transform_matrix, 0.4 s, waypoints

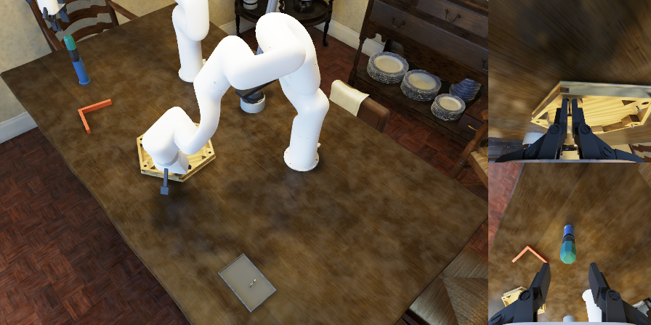R 451 -603 285, 1 0 -100, -80 -60 0, 56. L 450 120 60, -30 -24 -92, 63 -78 0, 6. Camera 828 887 1084, -42 -48 -77, -75 66 0
right matrix: 0.602 -0.799 0.006 0.451 -0.799 -0.602 -0.002 -0.603 0.005 -0.003 -1.000 0.285; gripper: 0.056
left matrix: 0.718 0.630 -0.297 0.450 0.582 -0.777 -0.241 0.120 -0.382 0.000 -0.924 0.060; gripper: 0.006

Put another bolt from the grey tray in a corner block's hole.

right matrix: 0.603 -0.797 0.008 0.451 -0.797 -0.603 0.004 -0.603 0.002 -0.009 -1.000 0.285
left matrix: 0.722 0.624 -0.298 0.450 0.574 -0.781 -0.245 0.120 -0.386 0.006 -0.922 0.060; gripper: 0.021
